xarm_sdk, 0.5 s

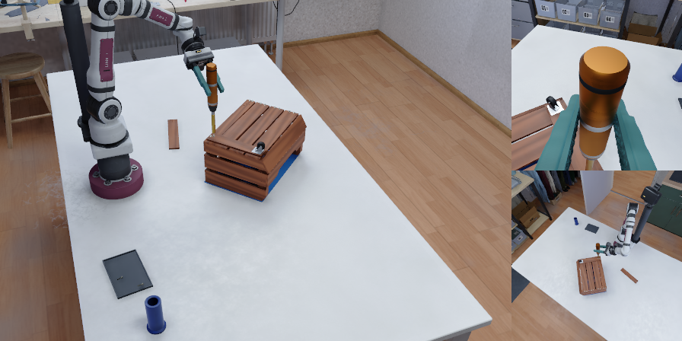R 310 -100 344, 14 -87 -47, -99 -16 0, 31. Camera -82 -1475 1144, 28 74 -61, 94 -35 2
arm.set_servo_cartesian([310.3, -99.6, 344.2, -179.9, -62.3, -81.2])
arm.set_gripper_position(327)

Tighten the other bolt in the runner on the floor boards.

arm.set_servo_cartesian([311.0, -98.5, 340.2, -179.9, -62.3, -81.2])
arm.set_gripper_position(12)
